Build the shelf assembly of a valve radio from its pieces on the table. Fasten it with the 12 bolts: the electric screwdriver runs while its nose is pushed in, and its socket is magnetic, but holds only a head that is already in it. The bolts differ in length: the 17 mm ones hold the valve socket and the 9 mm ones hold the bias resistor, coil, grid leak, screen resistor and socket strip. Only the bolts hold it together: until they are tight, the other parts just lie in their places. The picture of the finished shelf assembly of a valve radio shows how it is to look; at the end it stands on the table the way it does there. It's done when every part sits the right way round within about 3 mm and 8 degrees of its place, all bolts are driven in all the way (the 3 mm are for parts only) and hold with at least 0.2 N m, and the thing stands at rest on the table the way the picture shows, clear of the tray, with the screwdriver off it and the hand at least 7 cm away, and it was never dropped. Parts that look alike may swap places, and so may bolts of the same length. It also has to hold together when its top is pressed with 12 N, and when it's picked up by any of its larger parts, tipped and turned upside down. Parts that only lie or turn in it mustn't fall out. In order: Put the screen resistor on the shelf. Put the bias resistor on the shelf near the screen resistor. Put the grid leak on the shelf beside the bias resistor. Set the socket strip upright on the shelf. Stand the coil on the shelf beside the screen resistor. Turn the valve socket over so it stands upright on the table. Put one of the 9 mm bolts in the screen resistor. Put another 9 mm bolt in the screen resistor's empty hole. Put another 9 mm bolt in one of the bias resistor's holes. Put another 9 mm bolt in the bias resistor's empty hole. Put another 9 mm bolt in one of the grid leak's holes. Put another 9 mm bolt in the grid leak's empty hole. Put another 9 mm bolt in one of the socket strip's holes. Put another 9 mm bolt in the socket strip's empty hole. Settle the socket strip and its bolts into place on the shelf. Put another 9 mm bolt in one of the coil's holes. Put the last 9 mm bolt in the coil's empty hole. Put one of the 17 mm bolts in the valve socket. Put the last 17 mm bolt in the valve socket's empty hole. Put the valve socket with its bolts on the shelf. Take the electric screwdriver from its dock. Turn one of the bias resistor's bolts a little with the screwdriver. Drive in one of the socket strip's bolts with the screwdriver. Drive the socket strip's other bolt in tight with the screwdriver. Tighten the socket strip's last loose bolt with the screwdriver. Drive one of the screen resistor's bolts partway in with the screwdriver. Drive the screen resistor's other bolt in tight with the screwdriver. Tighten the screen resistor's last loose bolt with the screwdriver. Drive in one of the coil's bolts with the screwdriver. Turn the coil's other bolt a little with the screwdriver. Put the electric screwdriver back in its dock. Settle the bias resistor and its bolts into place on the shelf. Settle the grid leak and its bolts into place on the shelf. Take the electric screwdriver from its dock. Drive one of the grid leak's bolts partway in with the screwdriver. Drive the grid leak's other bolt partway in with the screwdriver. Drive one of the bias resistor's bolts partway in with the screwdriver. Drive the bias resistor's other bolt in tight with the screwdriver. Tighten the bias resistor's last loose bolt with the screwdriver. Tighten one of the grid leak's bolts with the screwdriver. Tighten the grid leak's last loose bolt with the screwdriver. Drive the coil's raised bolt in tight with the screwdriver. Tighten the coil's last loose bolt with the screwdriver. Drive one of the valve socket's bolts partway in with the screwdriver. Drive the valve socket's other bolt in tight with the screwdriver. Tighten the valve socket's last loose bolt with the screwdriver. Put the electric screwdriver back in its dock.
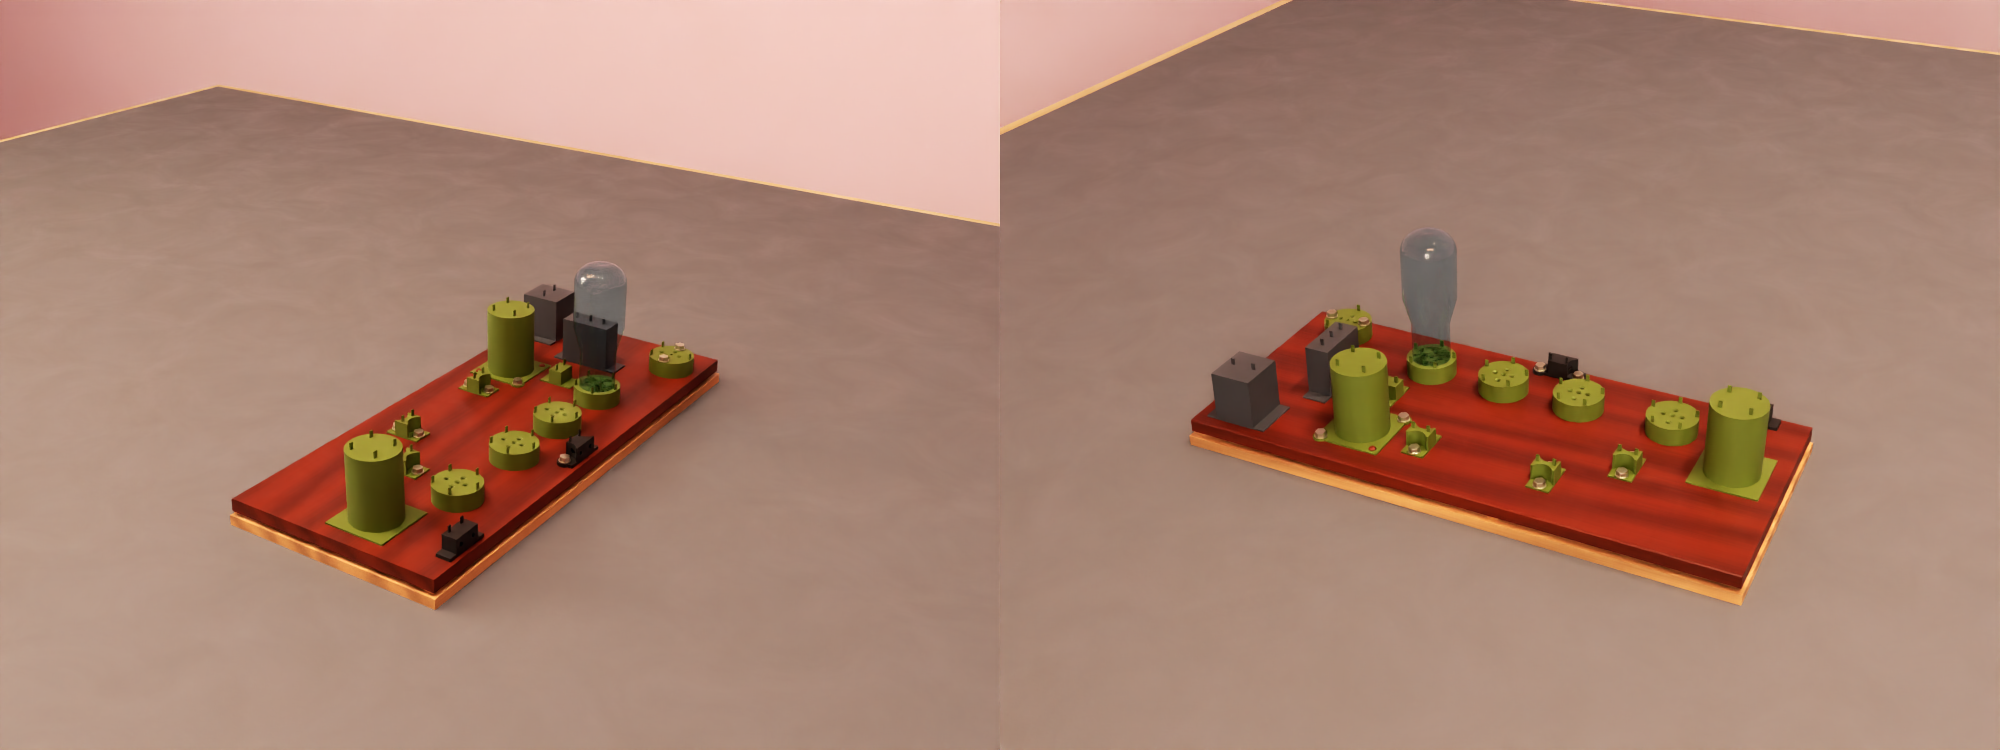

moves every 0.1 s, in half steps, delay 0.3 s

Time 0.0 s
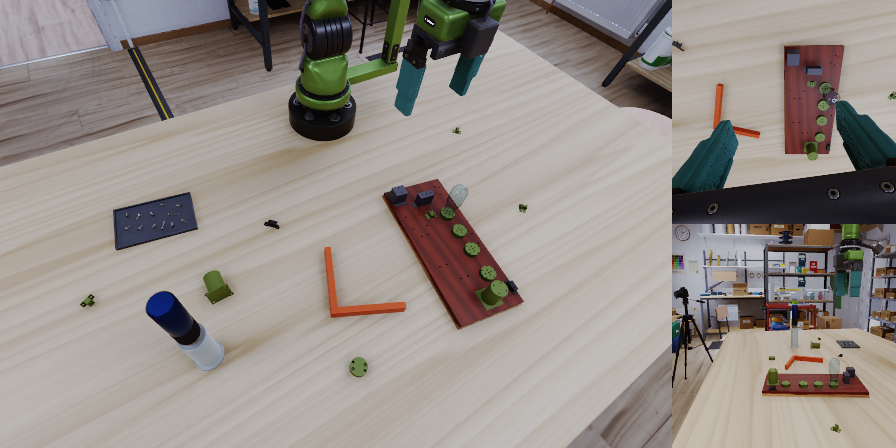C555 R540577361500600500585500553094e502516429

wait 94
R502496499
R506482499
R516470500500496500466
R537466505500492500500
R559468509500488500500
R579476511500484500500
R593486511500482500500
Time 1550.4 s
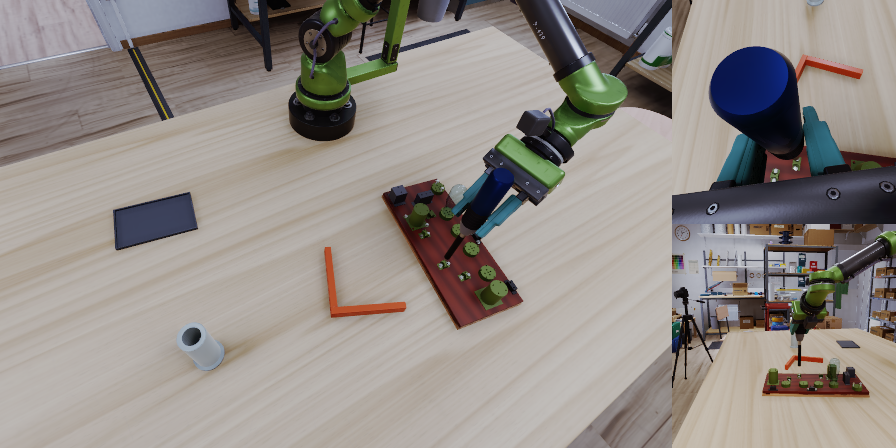C555 R556605327441565453438500578036e544535408

hold
hold
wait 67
R504502498
R511506494
R513510495
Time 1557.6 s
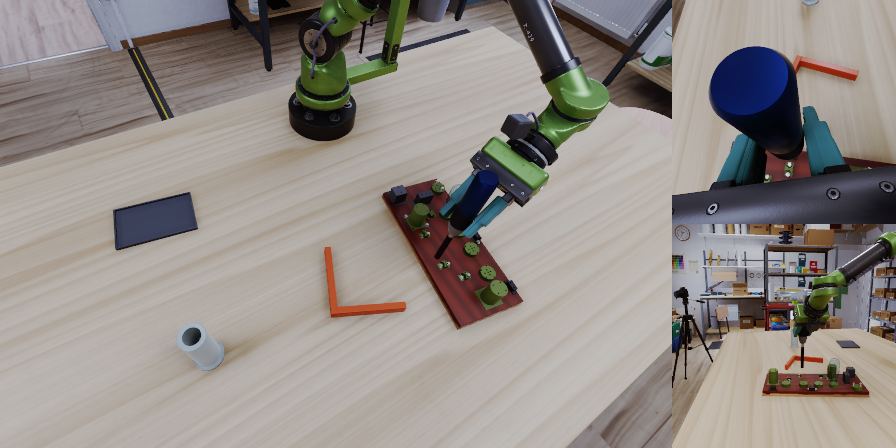C555 R553607327441565453438500578036e543535408

R513514495
R511514496
R506514499
R502510499
R500504500
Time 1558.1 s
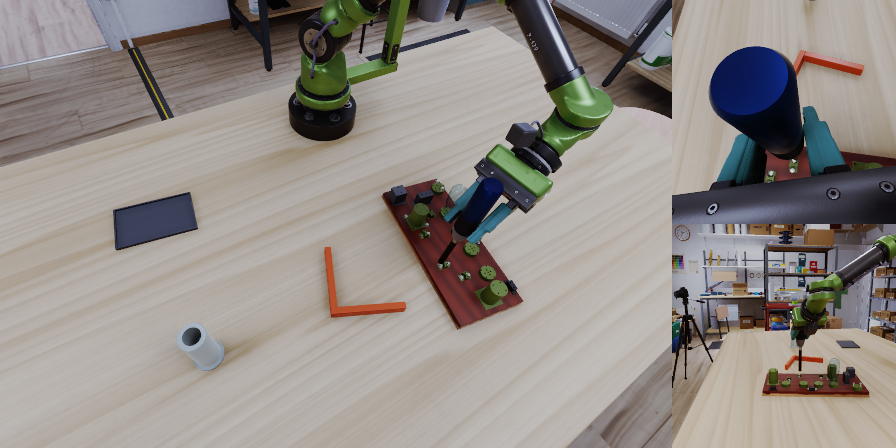C555 R556610326440565453438500579036e545537407

hold
R503500501
R503502501
hold
R500502500
R497504499
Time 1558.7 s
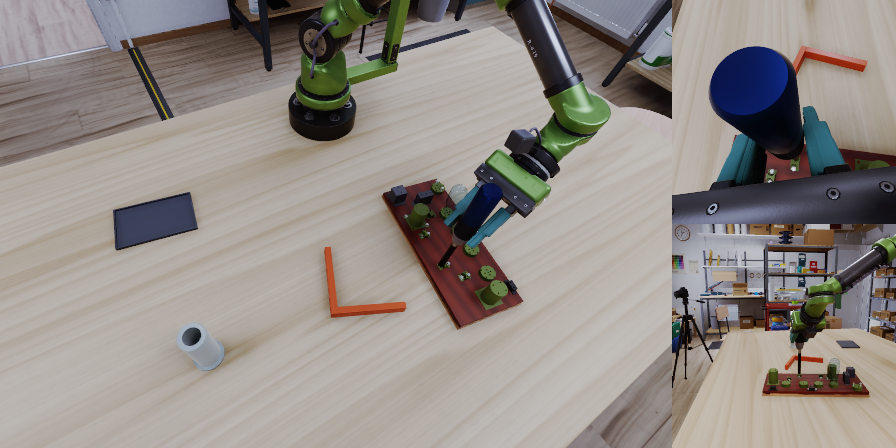C555 R556612326441565453438500578036e546538406

hold
hold
R500502500
R500504500
hold
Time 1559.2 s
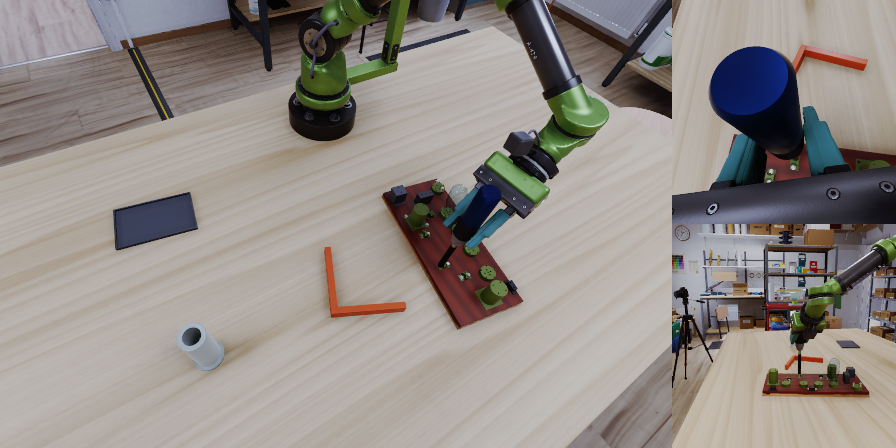C555 R556613326441565453438500578036e546538406

hold
hold
hold
hold
hold
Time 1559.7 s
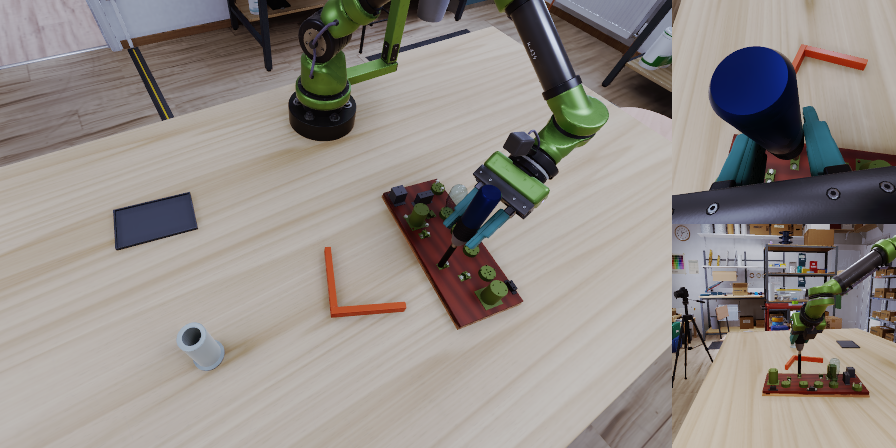C555 R556613326441565453438500578036e546538406

hold
R500504500
R500506500
R500508500
R500510500
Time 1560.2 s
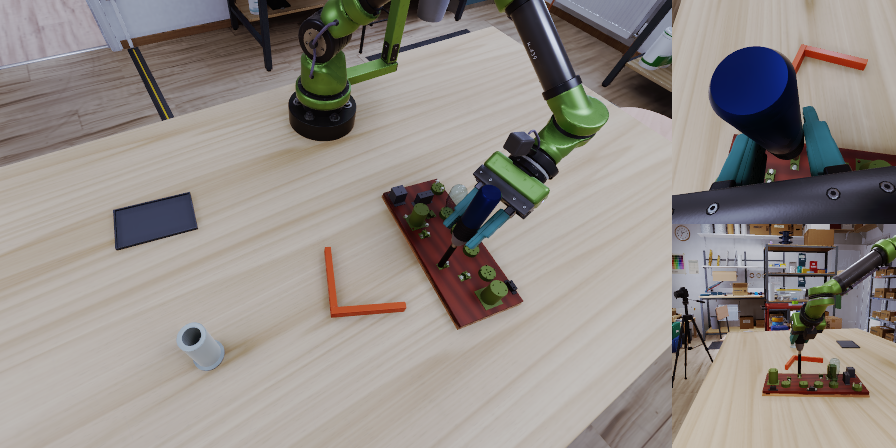C555 R556613326441565453438500578036e546538406

hold
R500508500
hold
hold
hold
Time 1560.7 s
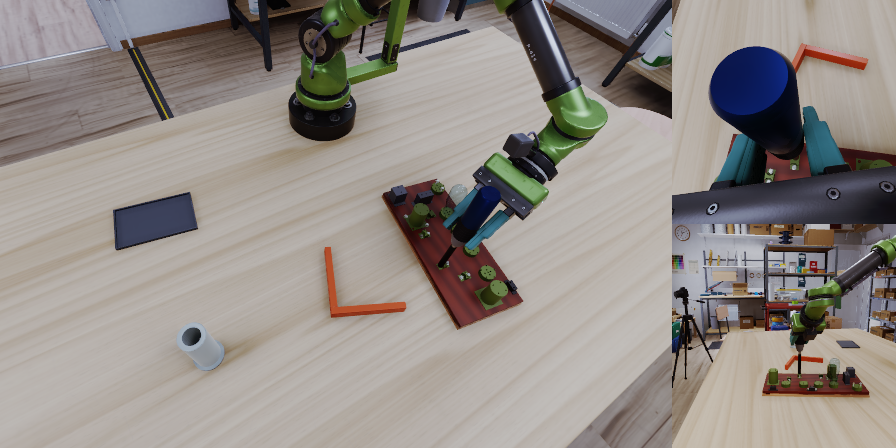C555 R556613326440565453438500578036e547539406

hold
hold
hold
hold
hold
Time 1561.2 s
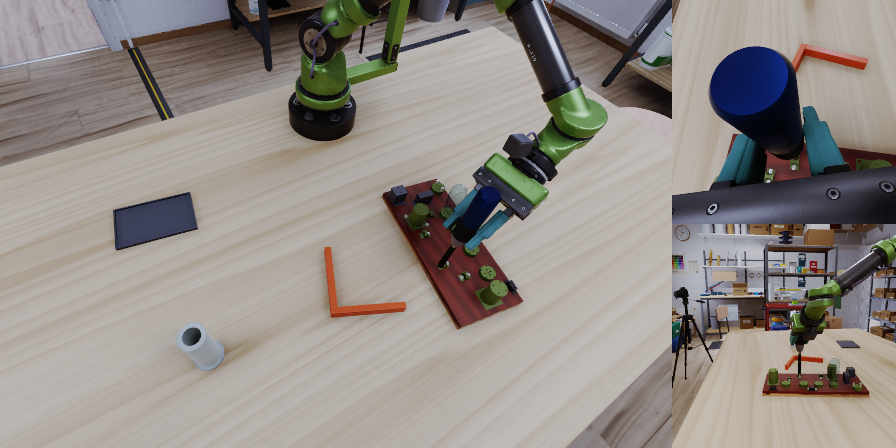C555 R556614326440565453438500578036e547539406

hold
hold
hold
hold
R500502500
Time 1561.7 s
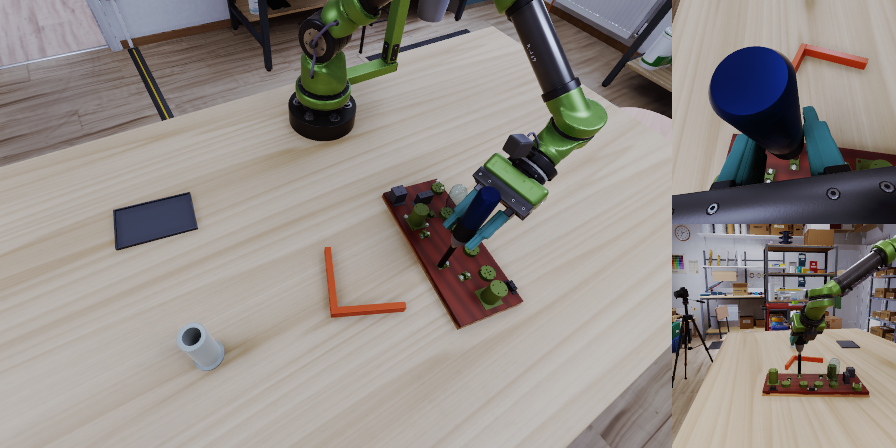C555 R556614326440565453438500578036e547539406

R500500500
R500500500
R500500500
hold
hold
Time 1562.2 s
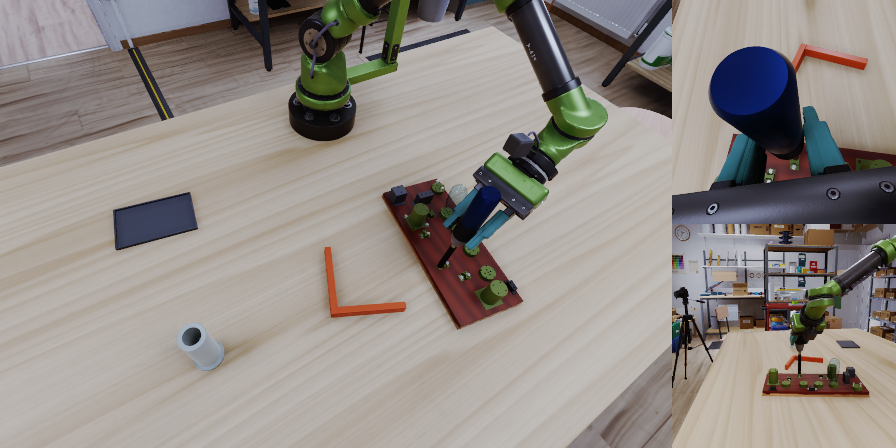C555 R556613326440565453438500578036e547539406

hold
hold
hold
hold
hold
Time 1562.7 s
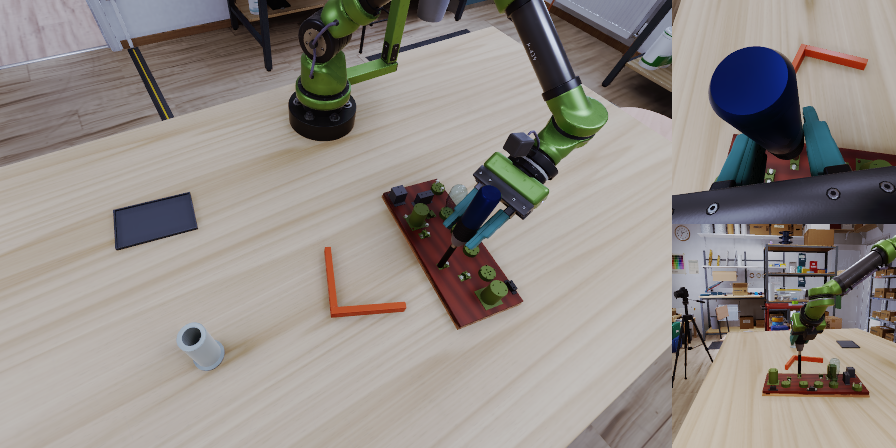C555 R556613326440565453438500578036e547539406

hold
hold
hold
hold
hold
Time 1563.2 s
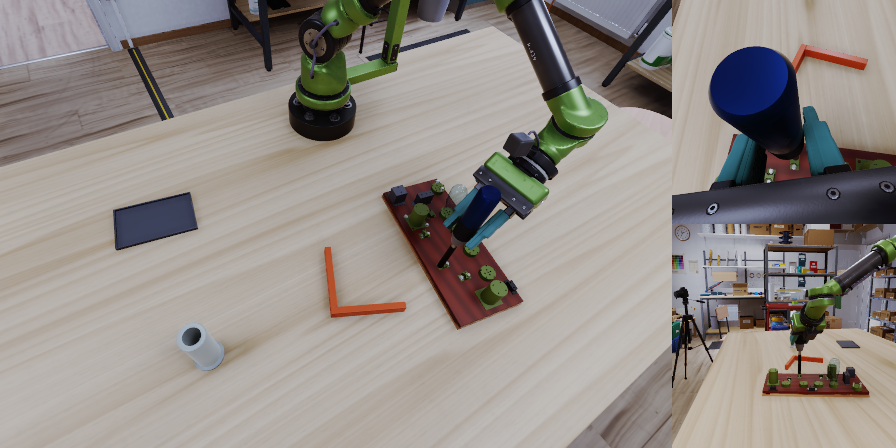C555 R556613326440565453438500578036e547539406

hold
hold
hold
hold
hold
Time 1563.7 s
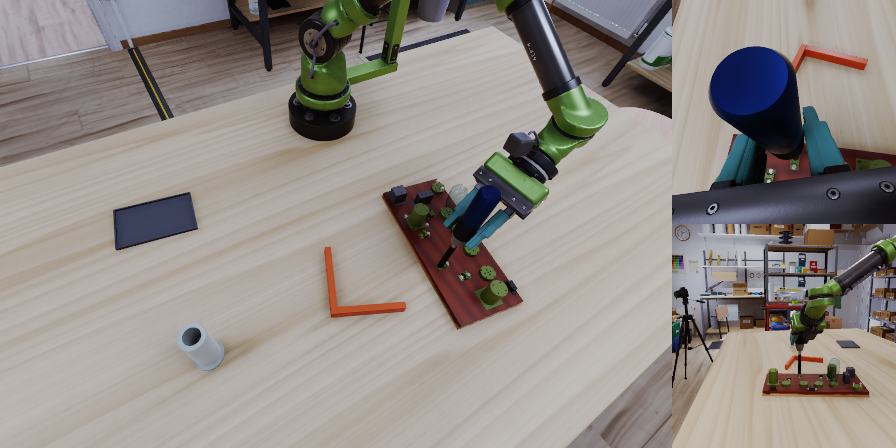C555 R556613326440565453438500578036e547539406

hold
hold
hold
hold
hold
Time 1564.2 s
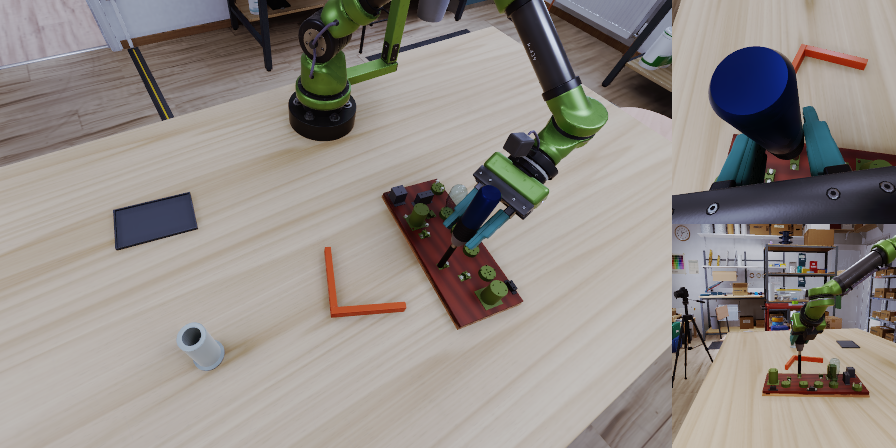C555 R556613326440565453438500578036e547539406

hold
hold
hold
hold
hold
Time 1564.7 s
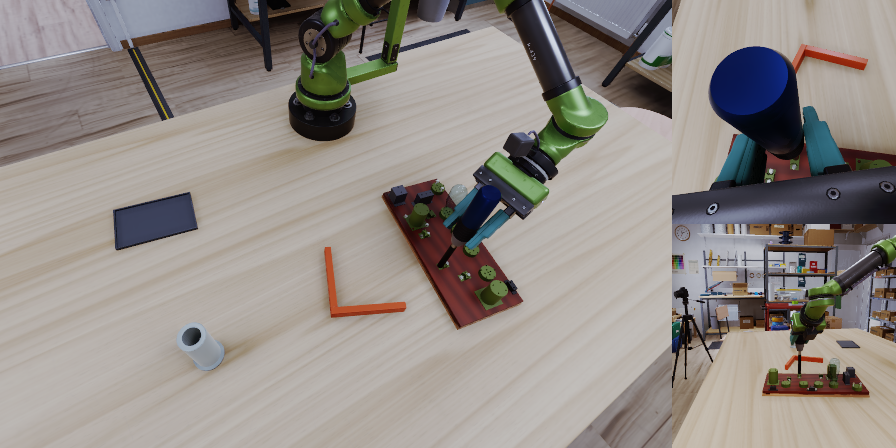C555 R556613326440565453438500578036e547539406

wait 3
R499492498
R499478498
R500464500500494500500
R502462504500486500500
R500476504500482500500
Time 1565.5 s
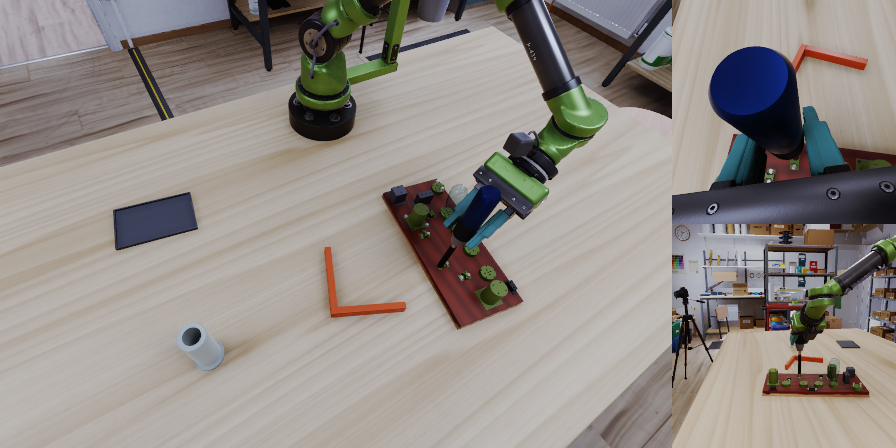C555 R556613326440565453438500578036e547539406

R500496504500482500500
R501504502500488500500
hold
hold
hold
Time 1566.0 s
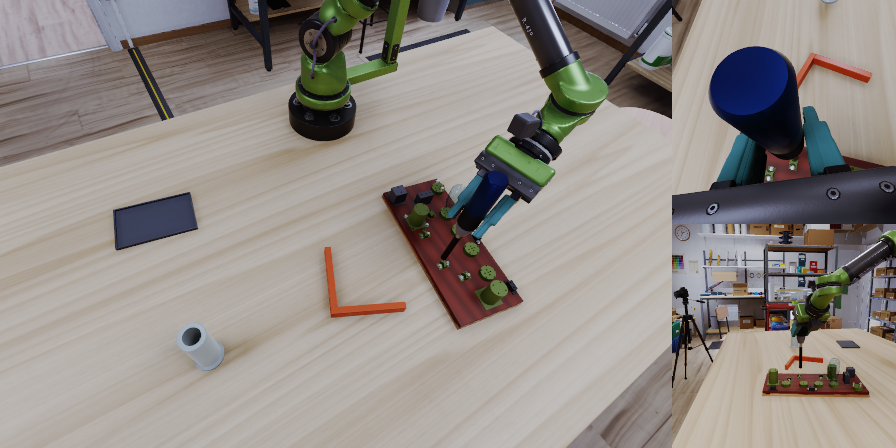C555 R556607327447566447429500571036e542533410

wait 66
R504500503
R511504503
R517510502
R519512501
R514514501
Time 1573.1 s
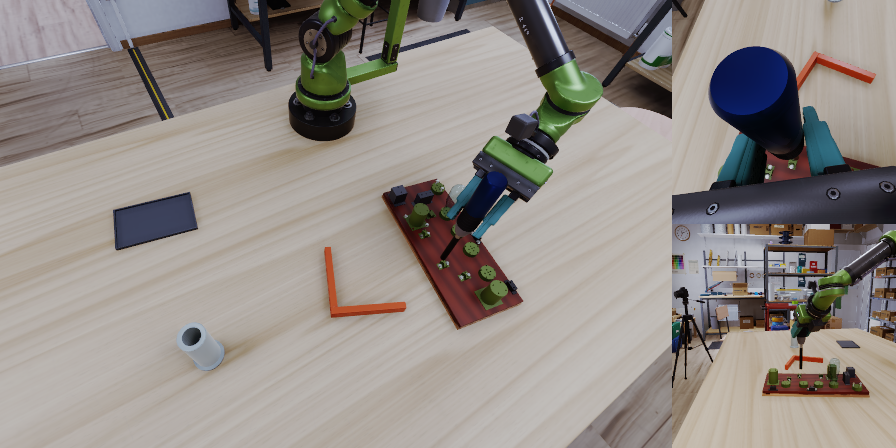C555 R557607327448566446428500569036e541533410

R507512501
R503510501
R500508500
R500504500
R500502500
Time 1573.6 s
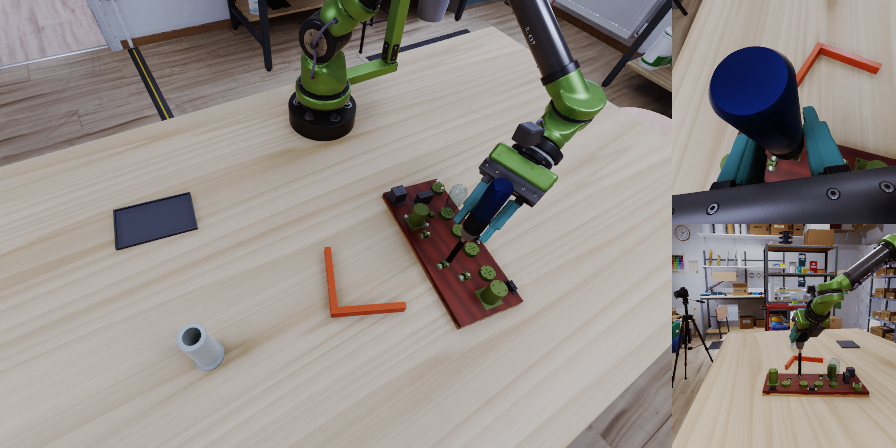C555 R560611327448566446428500569036e544535409

R500502500
R500502500
R498502501
R500500500
R500500500
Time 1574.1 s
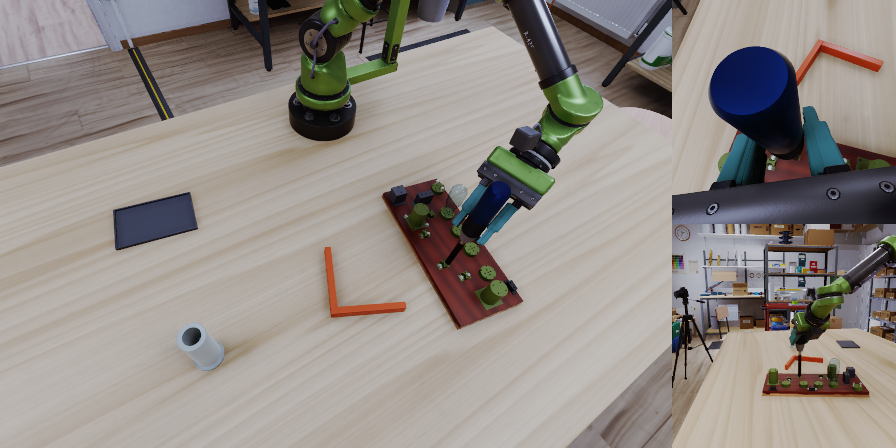C555 R560612327448566446428500569036e545536408

R500502500
hold
hold
hold
hold
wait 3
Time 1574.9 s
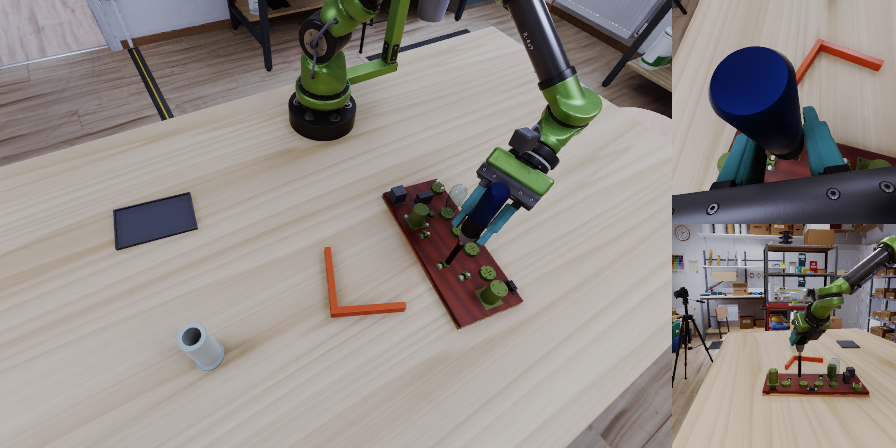C555 R560613327448566446428500569036e545536408

R500504500
R500506500
R500508500
R498508501
R498508501
hold
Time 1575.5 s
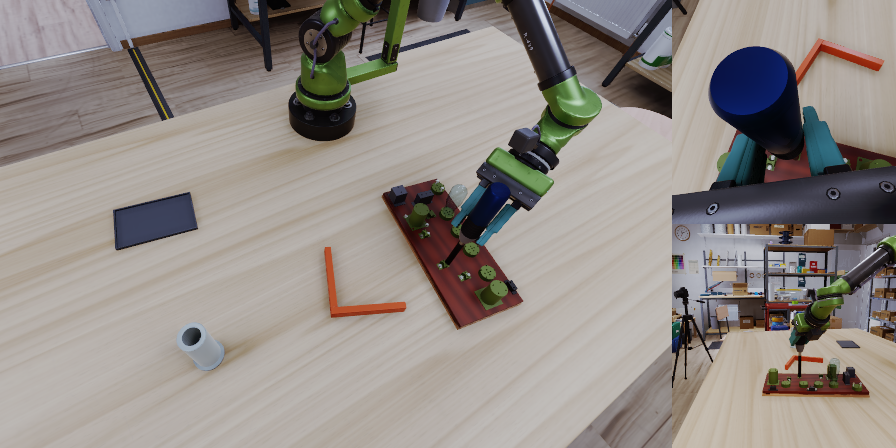C555 R560613327448566446428500569036e545536408

R500508500
hold
hold
hold
hold
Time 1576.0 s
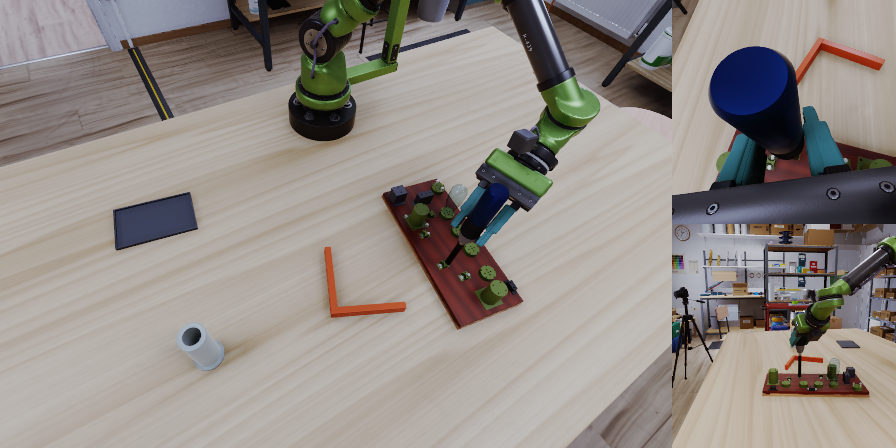C555 R560614327448566445428500569036e545536408

hold
hold
hold
hold
hold
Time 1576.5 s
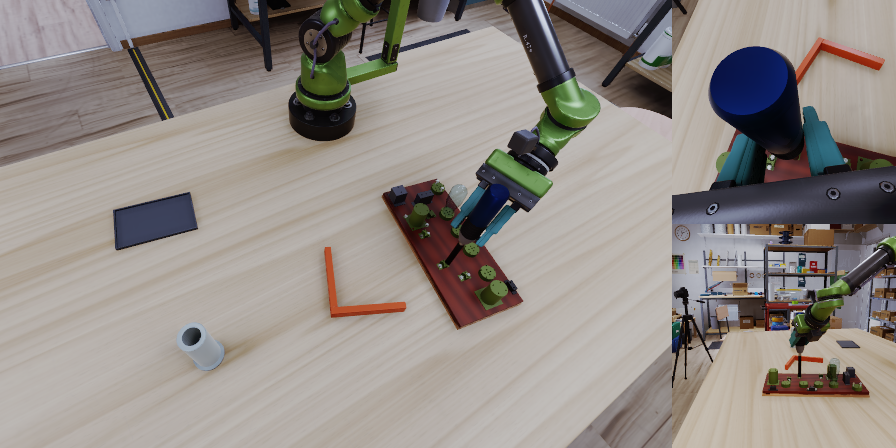C555 R560614327448565446428500569036e545536408

hold
hold
R498502501
R498500501
R498498501
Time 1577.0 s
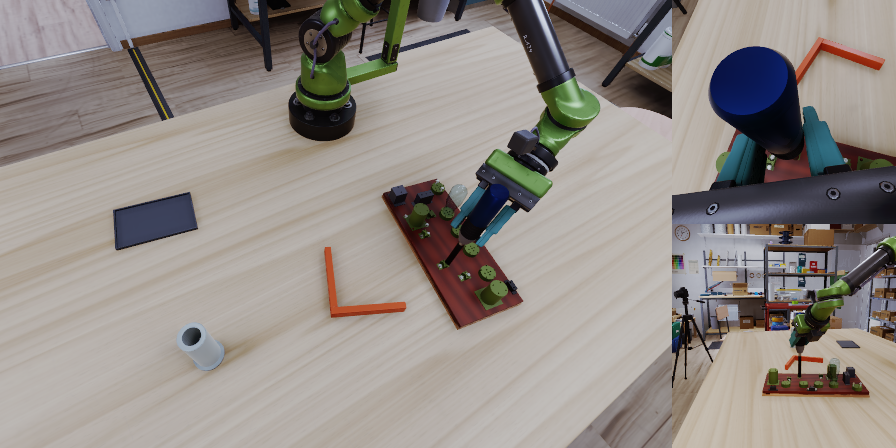C555 R560614327448565446428500569036e545536408

hold
hold
R500500500
hold
hold
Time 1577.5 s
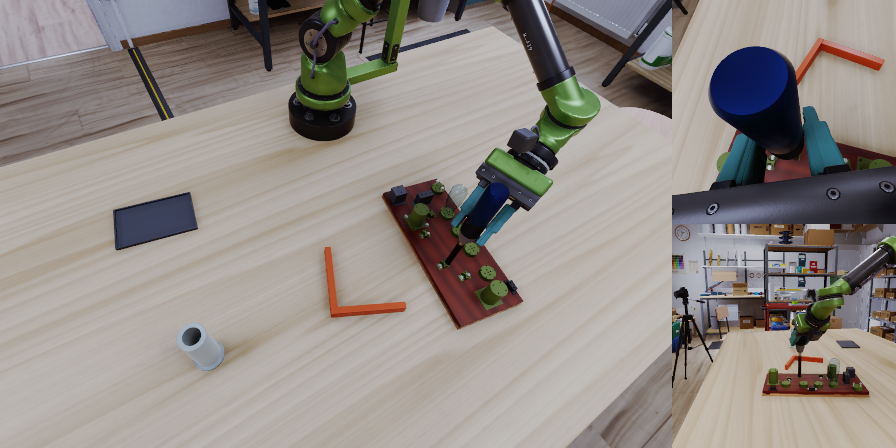C555 R560613327448566445428500569036e545536408

hold
hold
R500502500
R500506500
R500508500
R500510500
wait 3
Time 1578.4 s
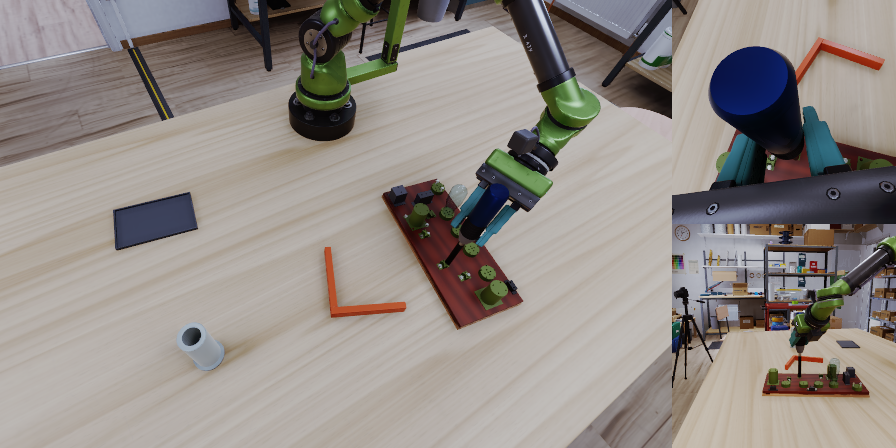C555 R560614327448566446428500569036e545536408

R500508500
hold
hold
hold
hold
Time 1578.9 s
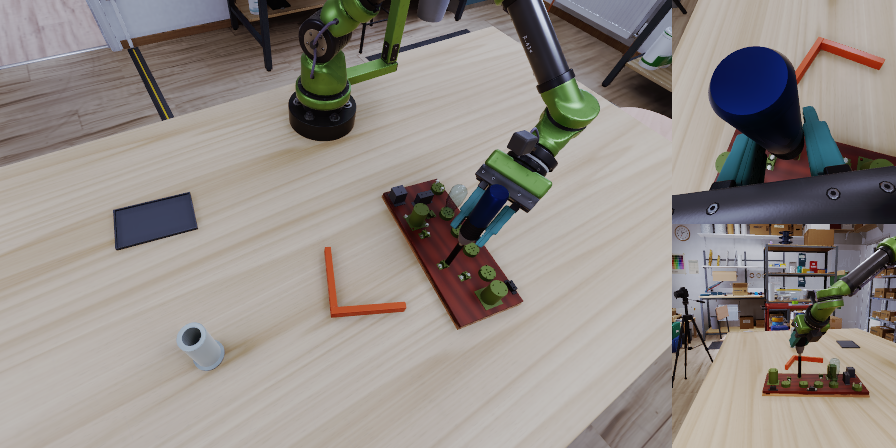C555 R560614327448565446428500569036e545537408

hold
R498508501
hold
hold
hold
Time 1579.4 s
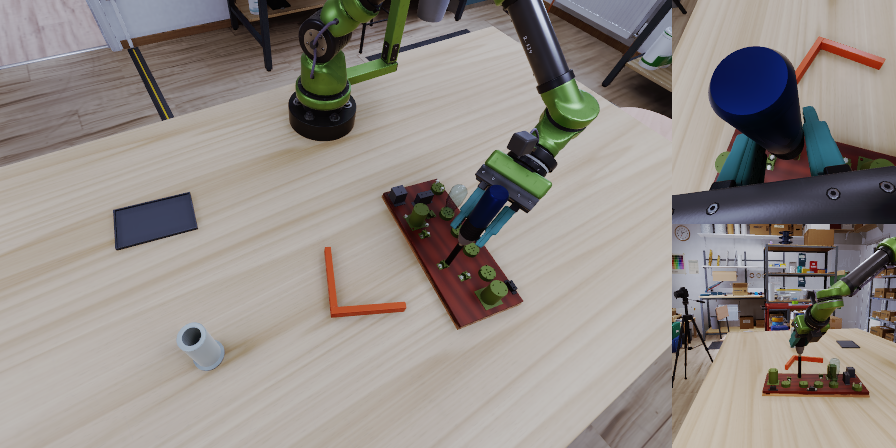C555 R560614327448565446428500569036e546537408

hold
R500508500
hold
hold
hold
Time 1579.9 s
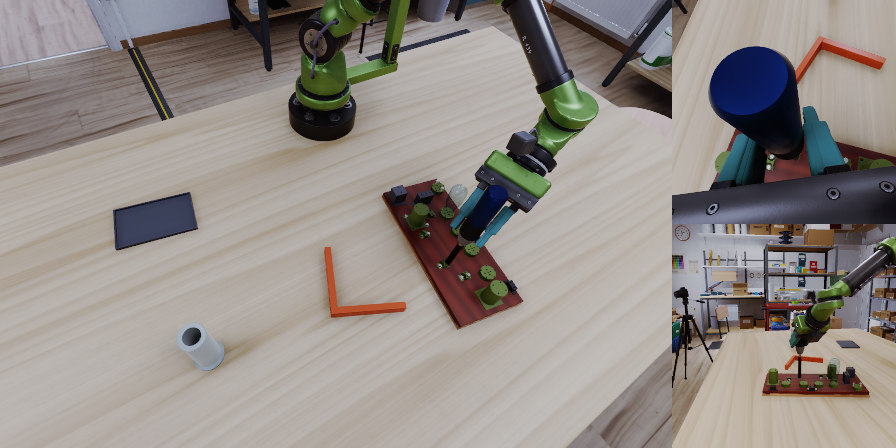C555 R560614327448565445427500569036e545536408

hold
hold
hold
hold
hold
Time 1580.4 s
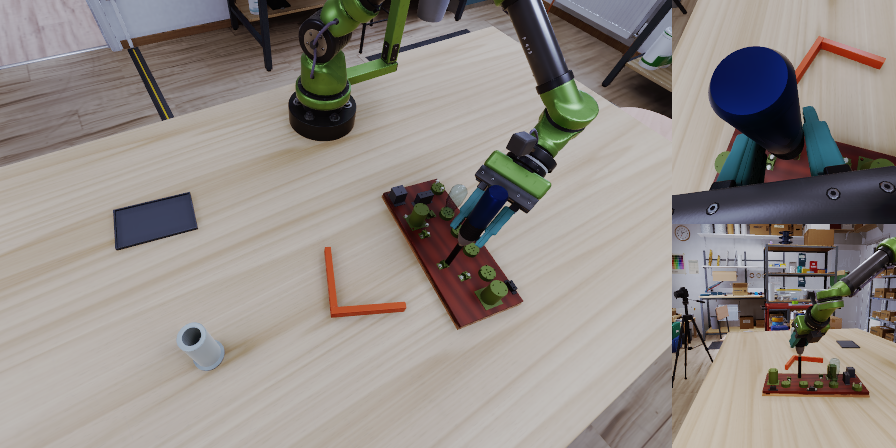C555 R560615327448565445428500569036e546537408

hold
hold
hold
hold
hold
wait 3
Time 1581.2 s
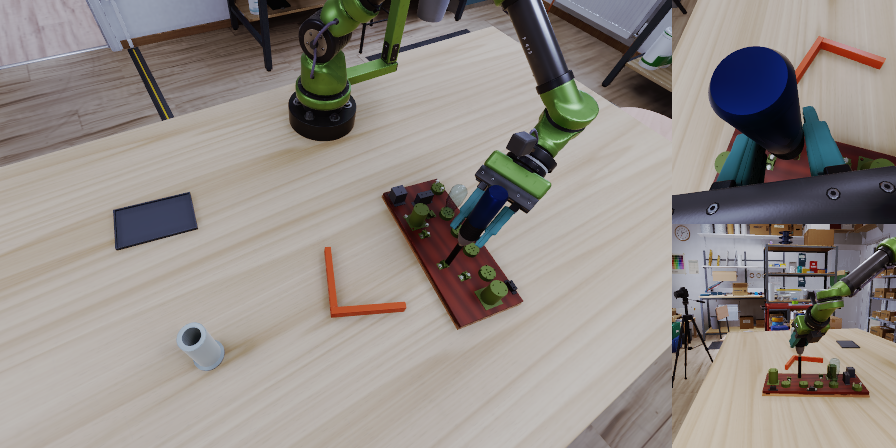C555 R560615327448565445428500569036e546537408

hold
hold
hold
hold
hold
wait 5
